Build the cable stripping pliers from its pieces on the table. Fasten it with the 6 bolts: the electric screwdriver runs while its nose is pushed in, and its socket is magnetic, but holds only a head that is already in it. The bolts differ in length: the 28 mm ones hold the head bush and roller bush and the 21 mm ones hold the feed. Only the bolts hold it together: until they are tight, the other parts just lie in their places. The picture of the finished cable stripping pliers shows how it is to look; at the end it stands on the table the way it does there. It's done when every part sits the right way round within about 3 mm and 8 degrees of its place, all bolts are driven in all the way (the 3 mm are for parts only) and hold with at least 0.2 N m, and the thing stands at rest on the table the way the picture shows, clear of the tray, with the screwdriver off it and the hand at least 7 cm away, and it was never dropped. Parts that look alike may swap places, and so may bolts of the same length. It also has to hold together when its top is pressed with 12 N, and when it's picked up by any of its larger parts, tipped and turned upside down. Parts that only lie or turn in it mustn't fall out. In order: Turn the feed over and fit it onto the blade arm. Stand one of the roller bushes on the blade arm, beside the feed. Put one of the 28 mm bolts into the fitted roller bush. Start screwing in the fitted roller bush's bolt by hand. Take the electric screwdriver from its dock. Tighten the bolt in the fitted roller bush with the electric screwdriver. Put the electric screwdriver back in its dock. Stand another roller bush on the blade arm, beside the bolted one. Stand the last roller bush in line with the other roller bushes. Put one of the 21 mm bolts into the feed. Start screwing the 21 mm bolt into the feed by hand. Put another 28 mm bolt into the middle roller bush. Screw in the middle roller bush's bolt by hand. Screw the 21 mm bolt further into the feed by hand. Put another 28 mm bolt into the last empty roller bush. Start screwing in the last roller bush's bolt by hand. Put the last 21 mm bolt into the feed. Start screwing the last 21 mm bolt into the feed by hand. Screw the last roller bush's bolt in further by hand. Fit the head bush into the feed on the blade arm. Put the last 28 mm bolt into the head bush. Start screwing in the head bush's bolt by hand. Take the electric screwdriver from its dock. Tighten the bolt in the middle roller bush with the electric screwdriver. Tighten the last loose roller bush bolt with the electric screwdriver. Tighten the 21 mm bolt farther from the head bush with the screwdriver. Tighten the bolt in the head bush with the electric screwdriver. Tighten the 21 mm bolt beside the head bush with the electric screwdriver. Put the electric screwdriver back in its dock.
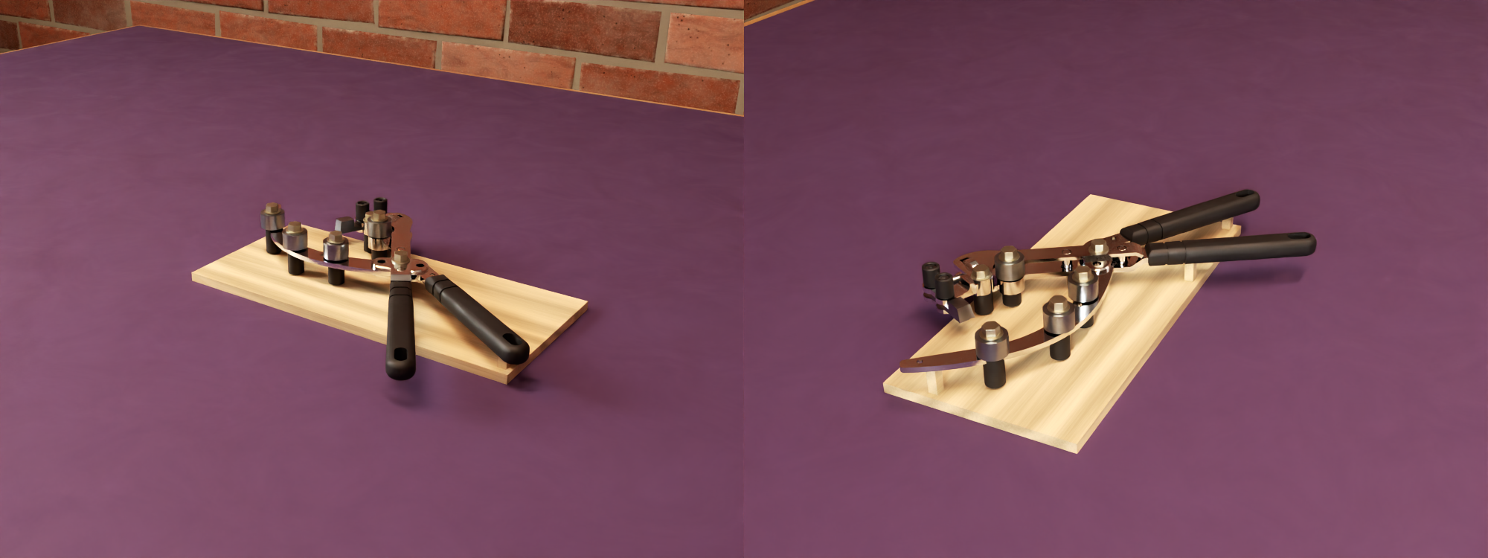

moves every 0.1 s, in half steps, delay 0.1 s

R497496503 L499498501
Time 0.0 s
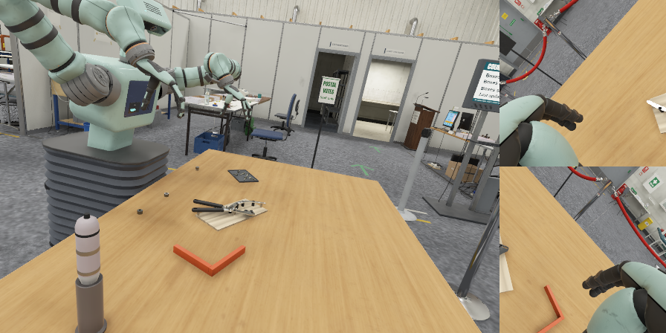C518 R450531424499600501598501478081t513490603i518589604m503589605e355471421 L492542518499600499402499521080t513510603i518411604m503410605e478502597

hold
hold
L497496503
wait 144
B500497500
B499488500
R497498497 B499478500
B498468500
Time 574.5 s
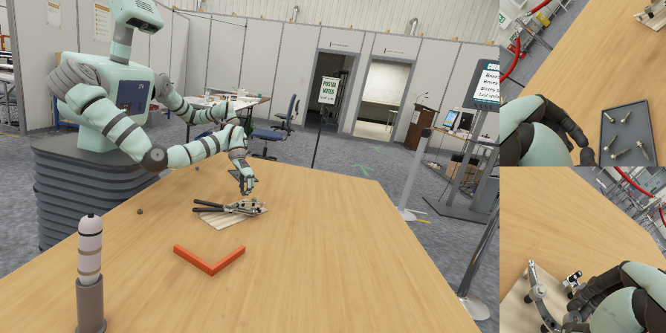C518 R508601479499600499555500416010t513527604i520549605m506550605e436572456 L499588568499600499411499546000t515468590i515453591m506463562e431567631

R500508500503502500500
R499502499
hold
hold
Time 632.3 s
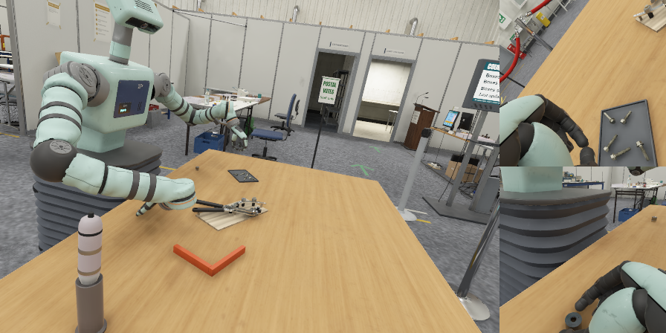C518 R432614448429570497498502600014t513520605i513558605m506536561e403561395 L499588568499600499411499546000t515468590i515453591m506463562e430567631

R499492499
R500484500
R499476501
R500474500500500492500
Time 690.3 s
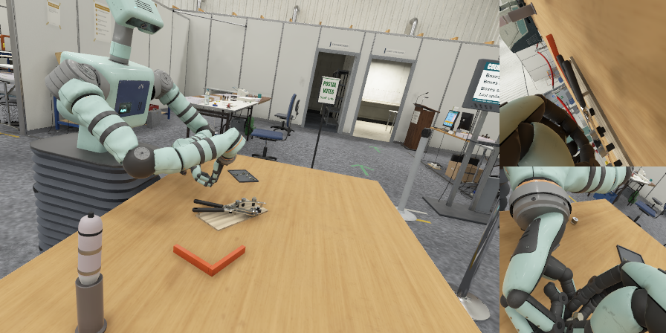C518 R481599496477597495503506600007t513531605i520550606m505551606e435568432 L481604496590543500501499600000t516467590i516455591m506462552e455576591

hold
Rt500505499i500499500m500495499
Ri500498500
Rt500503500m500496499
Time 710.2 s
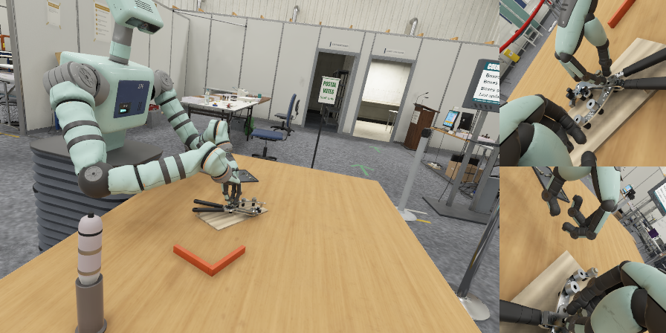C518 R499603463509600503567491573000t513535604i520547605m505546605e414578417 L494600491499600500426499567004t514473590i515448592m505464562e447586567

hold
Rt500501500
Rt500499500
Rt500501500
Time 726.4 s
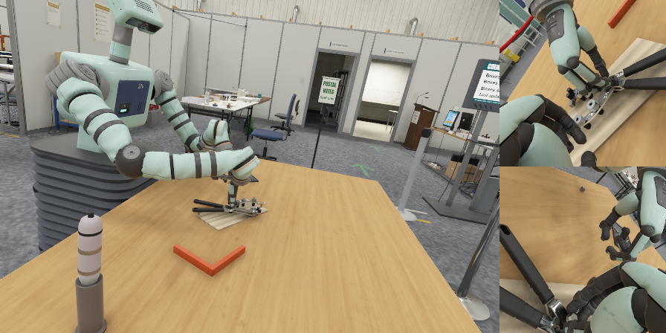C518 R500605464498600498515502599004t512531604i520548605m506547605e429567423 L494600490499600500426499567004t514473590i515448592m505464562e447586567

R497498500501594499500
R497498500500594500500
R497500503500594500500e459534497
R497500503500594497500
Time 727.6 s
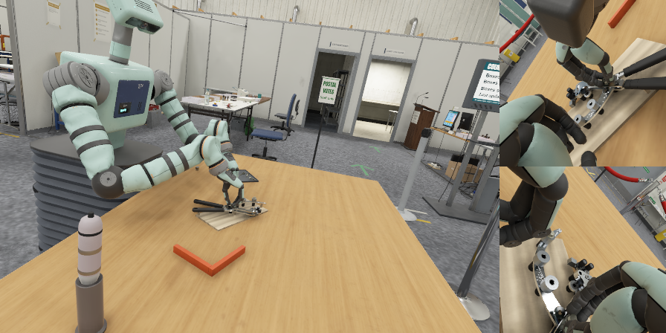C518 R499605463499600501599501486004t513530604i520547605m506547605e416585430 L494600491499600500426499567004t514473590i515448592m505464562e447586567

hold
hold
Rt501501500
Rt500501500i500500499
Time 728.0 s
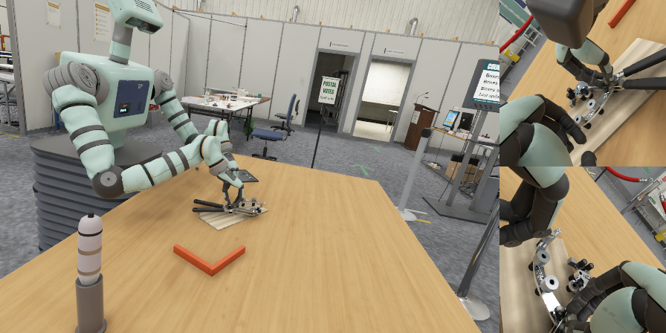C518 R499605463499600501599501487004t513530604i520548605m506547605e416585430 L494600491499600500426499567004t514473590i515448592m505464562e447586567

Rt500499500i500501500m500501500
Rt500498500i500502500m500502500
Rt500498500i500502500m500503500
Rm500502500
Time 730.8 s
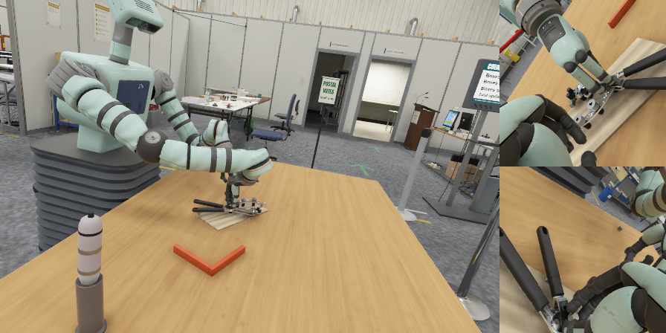C518 R500605465500600499456501590006t513531604i520549605m506549605e442557434 L494600491499600500426499567004t514473590i515448592m505464562e447586567

R497498500500552500500i500497500
R497498500500574500500t500504500i500496500
R496498499500590500500i500497500
R496498499500594500500t500502500
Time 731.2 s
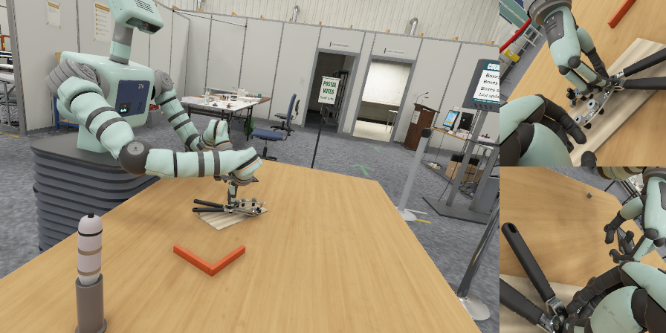C518 R501605464499600498508502600000t513534604i520547605m506547604e431565423 L494600491499600500426499567004t514473590i515448592m505464562e447586567

R497500500501594499500t500502499e439544465
R497500500501596499500m500499500
R496500502500596500500e454534488
R497498503500594500500
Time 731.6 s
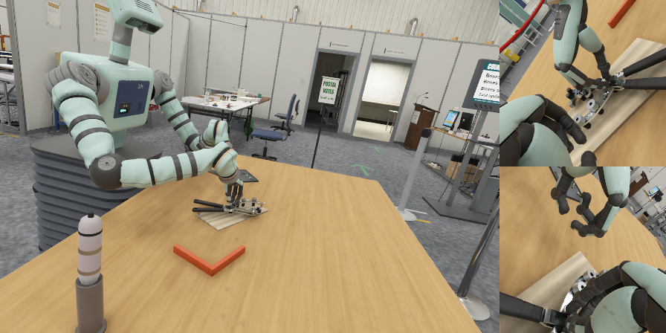C518 R500605463498600499572502569000t513535603i520547605m506547604e419573416 L494600491499600500426499567004t514473590i515448592m505464562e447586567

R497498503500594497500e477534519
R497498503500594497500
R497498503500586500500
R499498501499568499500
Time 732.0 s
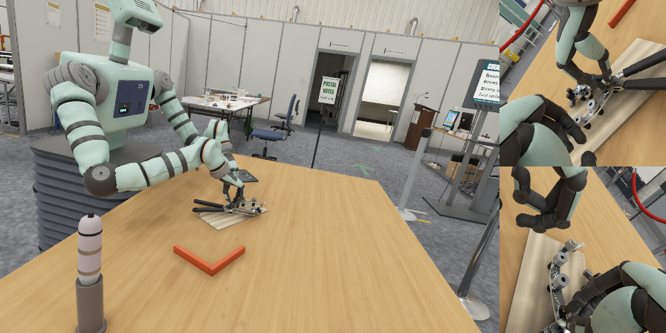C518 R499605463498600501600502507000t512535603i520547605m506546604e416580422 L494600491499600500426499567004t514473590i515448592m505464562e447586567

R499498501499544499500
R499498501499520499500
hold
hold
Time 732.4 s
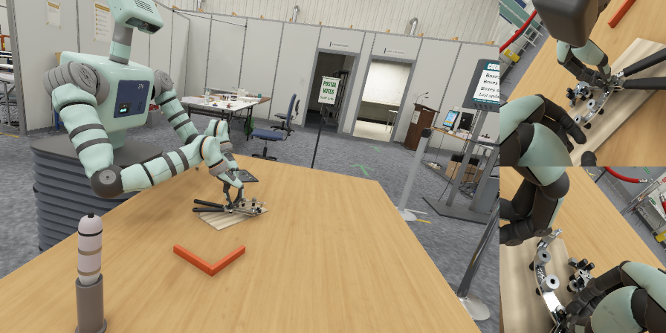C518 R499605463499600501599501487000t513535603i520546605m506546604e416583427 L494600491499600500426499567004t514473590i515448592m505464562e447586567

hold
hold
Rt500499500m500501500
Rt500495501i500503500m500503501
Rt500492501i500505500m500505501
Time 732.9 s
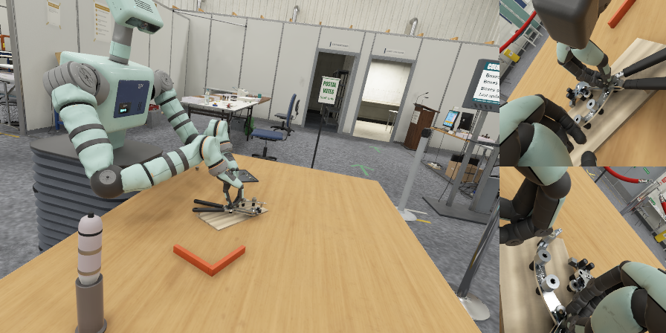C518 R499605463499600501599501487000t512535603i520546605m506546604e416583427 L494600491499600500426499567004t514473590i515448592m505464562e447586567

Rt500492501i500506500m500505501
hold
hold
R499496501500486500500
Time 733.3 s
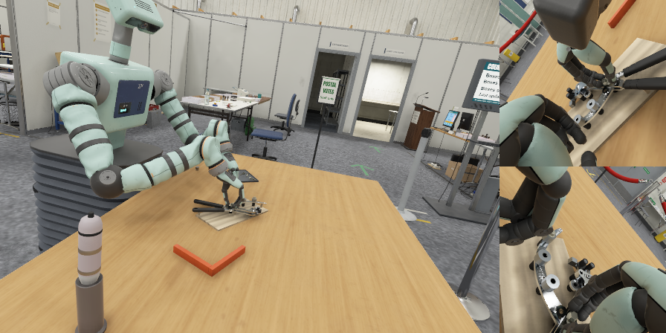C518 R499605463499600501599501487012t512527604i520552605m506552605e416583427 L494600491499600500426499567004t514473590i515448592m505464562e447586567

R499496501500466500500
R499498501500442500500
R499498499500418500500
R499496499501408501500e511462461
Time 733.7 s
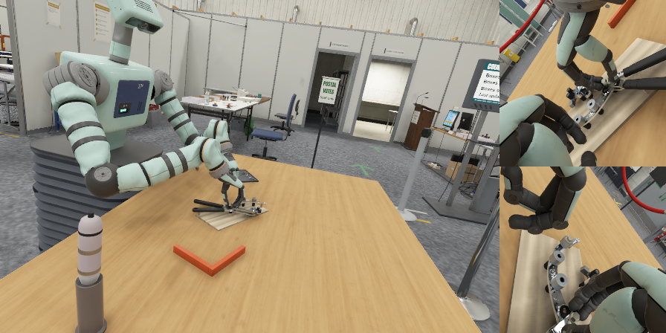C518 R500605463499600500598501521013t512527604i520552605m506552605e416580421 L494600491499600500426499567004t514473590i515448592m505464562e447586567

R499496499501406501500
R500494500501406501500
R500494500503406500500e543470513
R500494500503404500500
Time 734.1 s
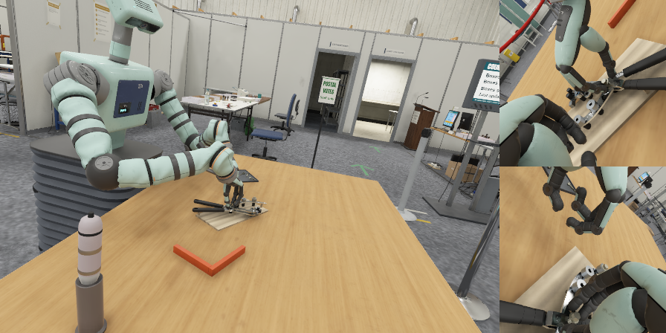C518 R500605463499600499552502585013t512527604i520552605m506552605e422570416 L494600491499600500426499567004t514473590i515448592m505464562e447586567

R500494503500404500500
R500496503500406500500
R497496503500406500500
R497494503500420500500
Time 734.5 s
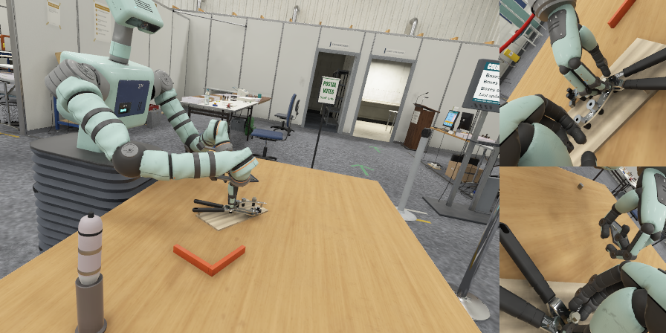C518 R500605464500600499491501600013t512527604i520553605m506552605e432564423 L494600490499600500426499567004t514473590i515448592m505464562e447586567

R497494503499440501500
R497496503499464501500
hold
R497496500
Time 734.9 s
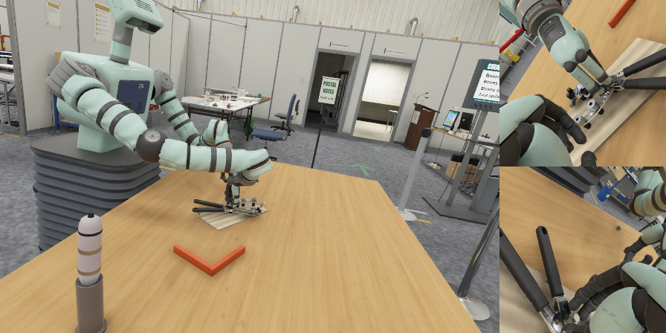C518 R500605465500600500454500589013t512527604i520553605m506552605e442556433 L494600491499600500426499567004t514473590i515448592m505464562e447586567

Rt500501500m500499500
Rt500504500i500496500m500495500
hold
Rt500504500i500496500
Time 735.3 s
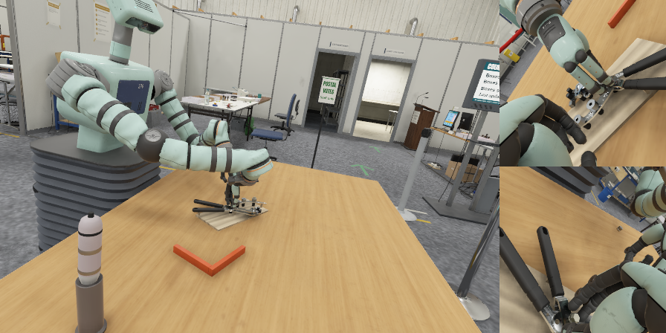C518 R500605464500600499454501589008t513529604i520550605m506548606e442556434 L494600491499600500426499567004t514473590i515448592m505464562e447586567

Rt500501500i499500500m500499499
Rt500503499m500499499
Rt500505499i500498500m500497499
R497496500500514500500
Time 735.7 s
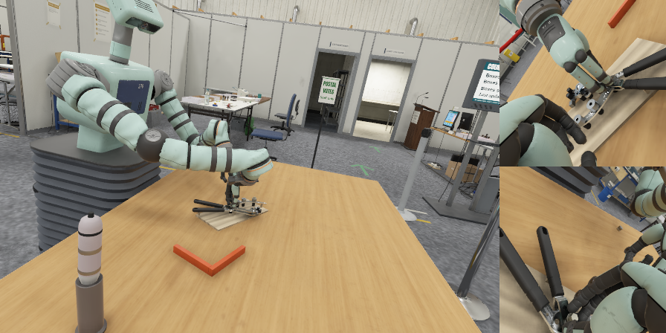C518 R500605464500600499454501589006t513530604i519550605m506548605e442556434 L494600491499600500426499567004t514473590i515448592m505464562e447586567

R497496500500534500500t500503499i500497499
R496498502500558500500
R496498499499580499500t501504499i499497499
R496498499500592500500
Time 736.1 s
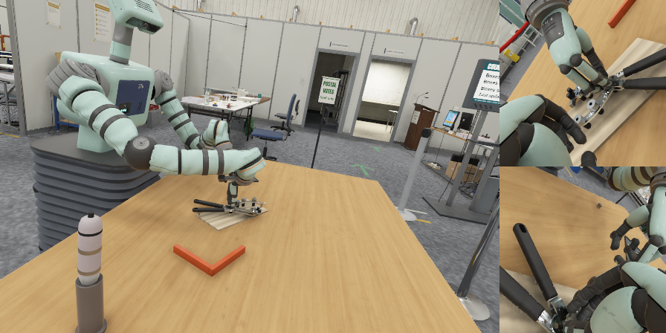C518 R501605464499600498495502600004t512531604i520548605m506546605e434562424 L494600491499600500426499567004t514473590i515448592m505464562e447586567

R496498502501594499500e438544456
R496500502501594499500
R496500502501596499500
R496500502501594499500e460530490
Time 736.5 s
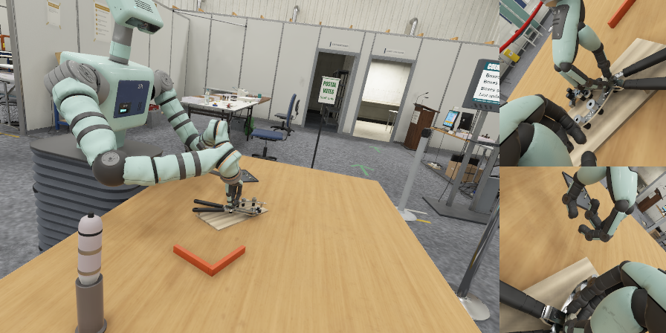C518 R500605463498600499563502578003t512531604i520548605m506546605e421570415 L494600491499600500426499567004t514473590i515448592m505464562e447586567

R496500504501594499500
R496500504500594500500
R496500504500594500500e494538541
R499500504500580500500
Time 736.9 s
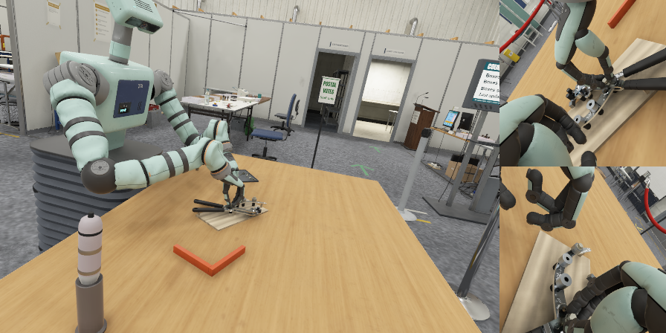C518 R500605463498600501599502517003t512531604i520548605m506545605e417577419 L494600490499600500426499567004t514473590i515448592m505464562e447586567

R499500504499560499500
R497500503499536499500m500500501
R497500503500514500500
hold
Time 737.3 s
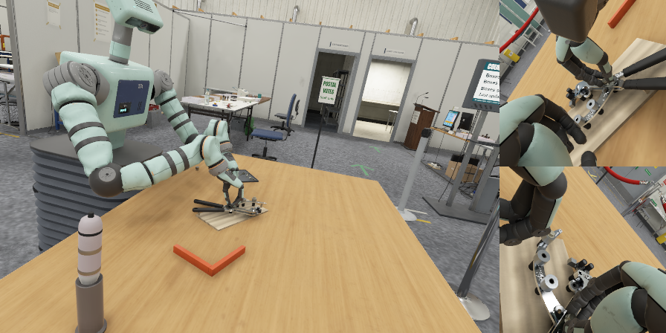C518 R499605463499600501599501487003t512531604i520548605m506545605e417581425 L494600491499600500426499567004t514473590i515448592m505464562e447586567

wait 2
Rt501503499i500499500
Rt500501500
Rt500499500i500501500
Rt500499500i500502500m500502500
Rt500498500i500503500m500503500
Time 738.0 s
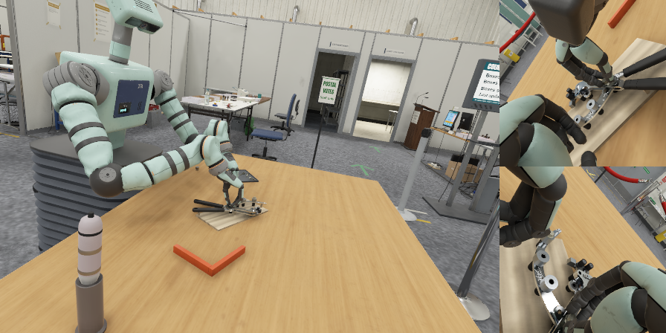C518 R499605463499600501599501487004t512530605i520548605m505545605e417581425 L494600491499600500426499567004t514473590i515448592m505464562e447586567

Rt500497500i500503500m500504500
Rt500496500i500503500m500504501
Rt500498500i500501500m500504501
Rm500503500
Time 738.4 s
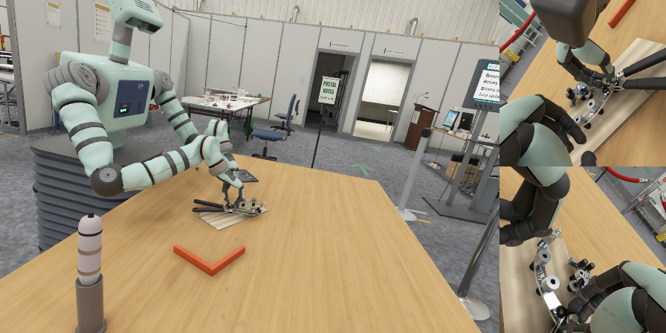C518 R499605463499600501599501487011t512527605i520552605m505549605e417581425 L494600491499600500426499567004t514473590i515448592m505464562e447586567

Rm500503500
R499496501500498500500t501500500
R499496501500480500500m500501500
R497498500500458500500i500501500
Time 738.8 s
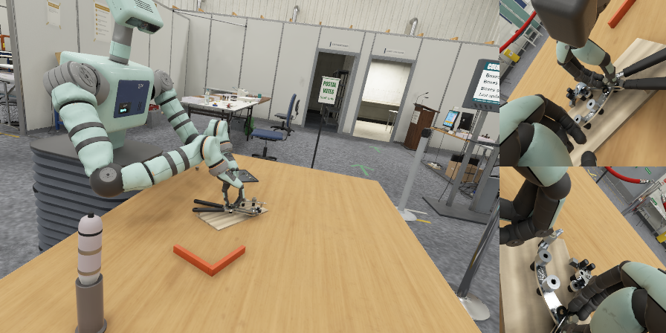C518 R499605463499600501600501494013t512527604i520551605m505552605e417580423 L494600491499600500426499567004t514473590i515448592m505464562e447586567

R499498499500434500500
R499496499500414500500
R499496499500408500500
R500496500503406500500e522466485
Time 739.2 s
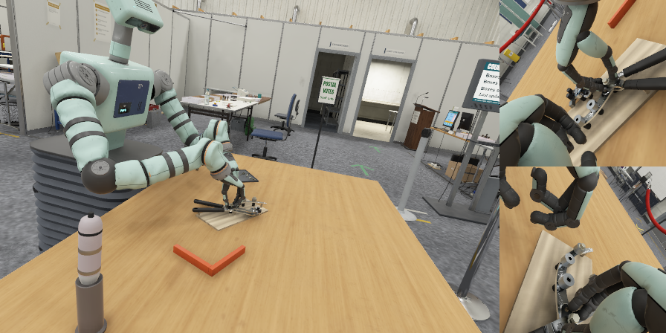C518 R500605463498600499586502551013t513527604i520552605m505552605e418572414 L494600490499600500426499567004t514473590i515448592m505464562e447586567

R501494501503404500500
R501492501500406500500
R500494500500406500500e555472535
R499496501501404501500
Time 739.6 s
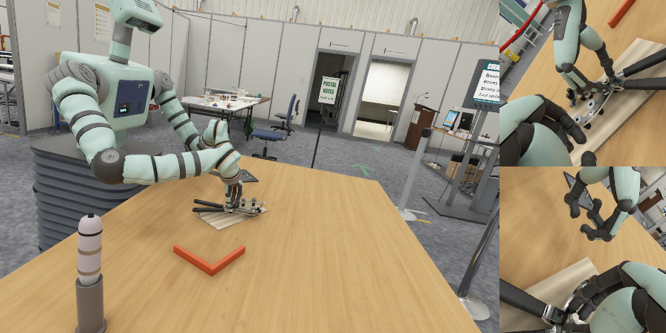C518 R500605464499600498531502595013t513527604i520552605m505552605e427566417 L494600490499600500426499567004t514473590i515448592m505464562e447586567

R500496503501404501500
R500494503500408500500
R497494503500426500500
R497494503499446501500
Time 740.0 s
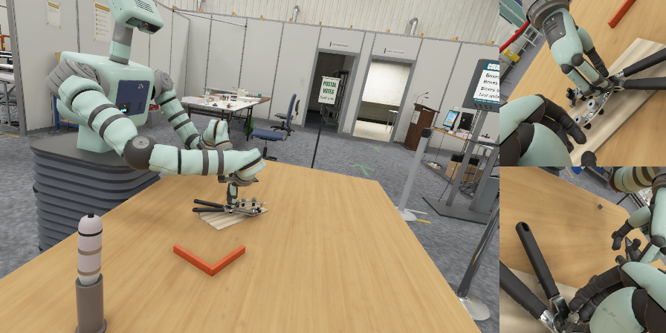C518 R501605464500600499471501596013t513527604i520552605m505552605e437560427 L494600491499600500426499567004t514473590i515448592m505464562e447586567

R496494502499470501500
hold
R497496500
Rt500503500i500498500m500497500
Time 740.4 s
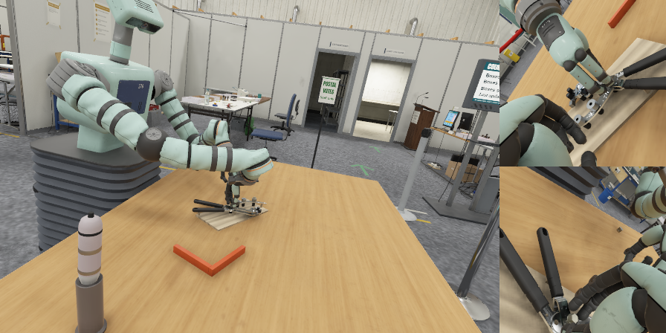C518 R500605464499600499454500589013t513527604i520552605m505552605e442555434 L494600491499600500426499567004t514473590i515448592m505464562e447586567

Rt500505500i500495500m500495500
Rm500495500
Rt500502500i500499500m500499500
Rt500504499i500499499m500499499
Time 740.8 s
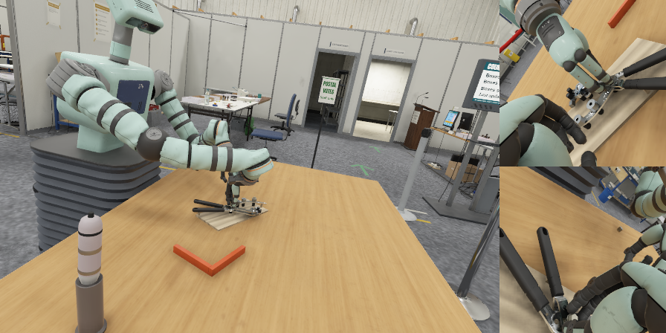C518 R500605464499600499454501589006t513530605i520549605m505548605e443555434 L494600491499600500426499567004t514473590i515448592m505464562e447586567

hold
R496498502499504499500t500505498i500497499m500497499
R496498502499520499500t500503499
R497498500500542500500
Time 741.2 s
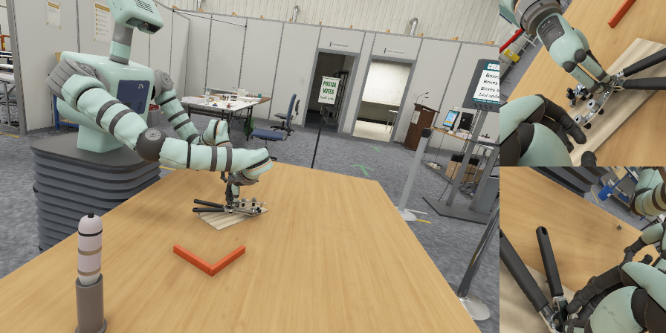C518 R500605465500600498460501592003t513532604i520548605m505547605e441556431 L494600491499600500426499567004t514473590i515448592m505464562e447586567

R497498500500566500500t500503499m500499500
R496500499500586500500
R496500499501594499500
R497500500501594499500
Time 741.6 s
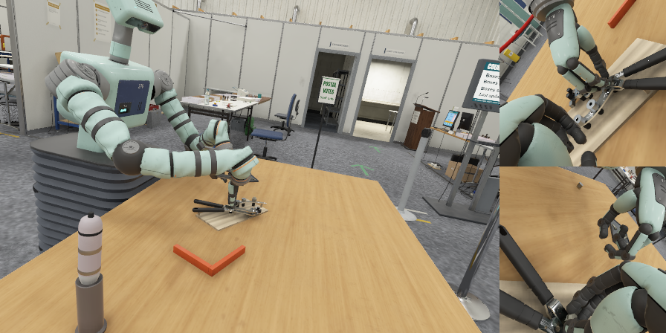C518 R501605464499600498519502598002t513532604i520547605m505546604e429564419 L494600491499600500426499567004t514473590i515448592m505464562e447586567

R496500502501596499500e445532465
R496500502501596499500
R496500502501594499500e466526490
R497500503501594499500
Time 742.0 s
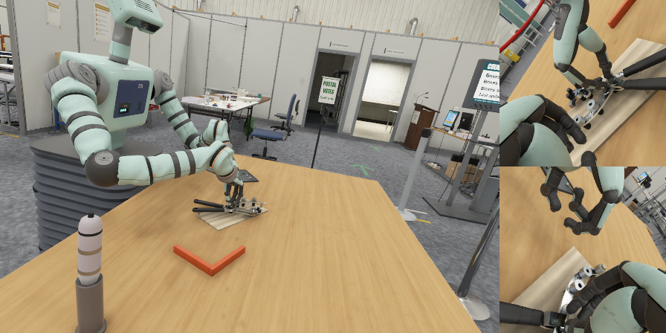C518 R500605463498600499579502561002t513532604i520547605m505546604e419570413 L494600491499600500426499567004t514473590i515448592m505464562e447586567

R497500503500594500500
R497500503500592500500e497538541
R499500504500576497500
R499498504499554499500
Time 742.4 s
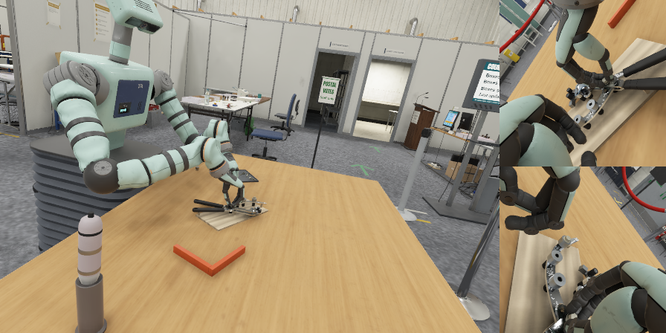C518 R500605463499600501600501500002t512532604i520547605m505546604e418577419 L494600491499600500426499567004t514473590i515448592m505464562e447586567

R497498503500530500500
hold
hold
hold
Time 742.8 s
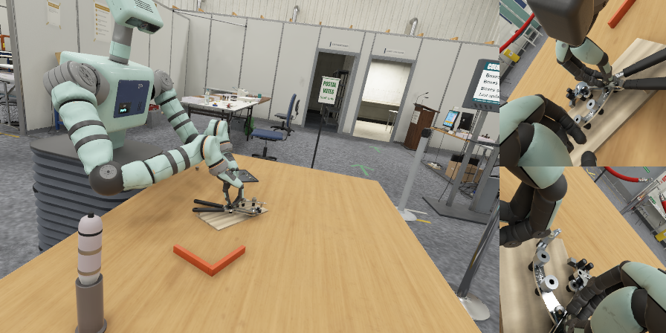C518 R499605463499600501599501487002t512532604i520547605m505546605e418579422 L494600490499600500426499567004t514473590i515448592m505464562e447586567

hold
Ri499500500
Rt501500500i500501500m500502500
Rt501496501i500503501m500504501
Rt501495501i500504501m500506501
Rt500495501
Rt500497500i500502500
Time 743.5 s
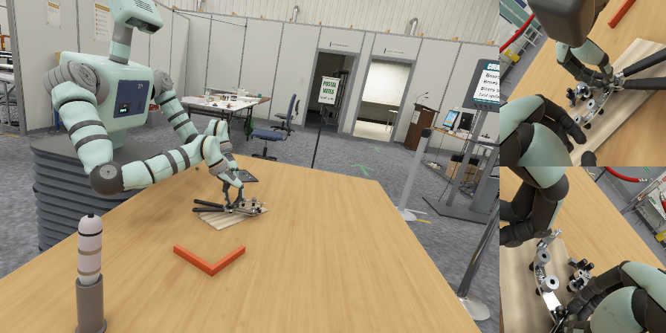C518 R499605463499600501599501487010t513529605i520551606m505551605e418579422 L494600491499600500426499567004t514473590i515448592m505464562e447586567

hold
hold
R497498500500492500500
R499498501500474500500
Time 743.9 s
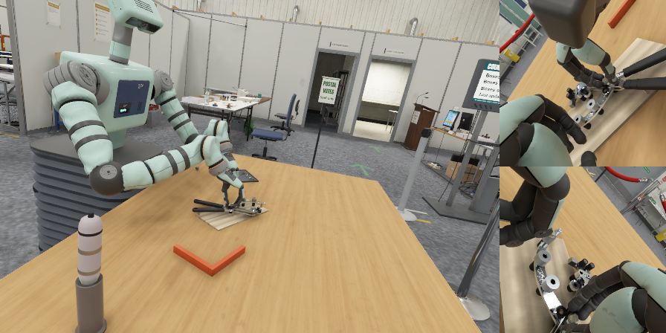C518 R499605463499600501599501489013t513527605i520552605m505553605e418578422 L494600491499600500426499567004t514473590i515448592m505464562e447586567

R499498501500452500500
R497498500500428500500
R499496499500412500500
R500496497500406500500
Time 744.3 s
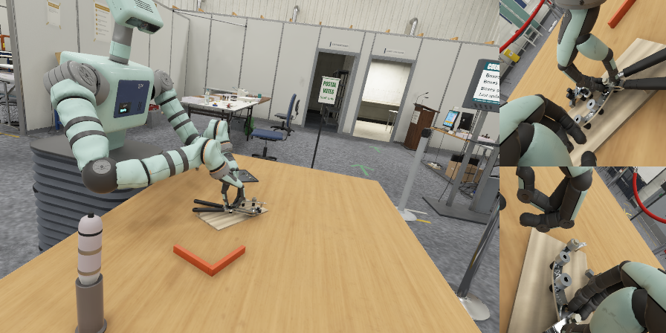C518 R500605463498600500592502539013t513526604i520552605m505553605e418572414 L494600491499600500426499567004t514473590i515448592m505464562e447586567

R500496497501404501500e524470492
R500496500503406500500
R500496500503406500500
R499494501500404500500
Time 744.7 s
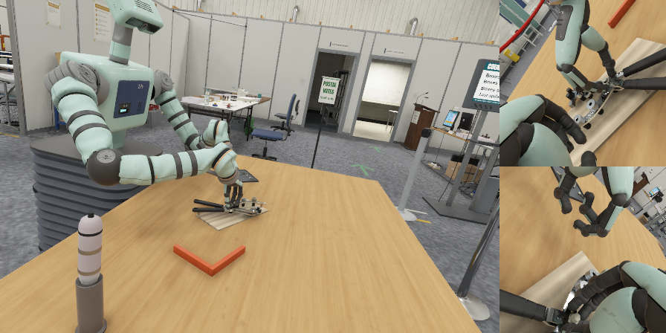C518 R500606463499600499543501590013t513526604i520552605m505552605e425566414 L494600491499600500426499567004t514473590i515448592m505464562e447586567

R499494504500404500500
R500494503501406501500
R500494503500414500500
R497496503500430500500
